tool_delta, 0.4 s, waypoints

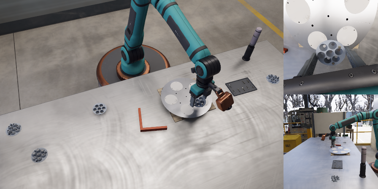R 278 950 726, 0 100 -2, 81 1 58, 74. Base. Camera 1046, 0 78 63, 100 0 0

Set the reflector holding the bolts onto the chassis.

R514560525500500497494 B500500500
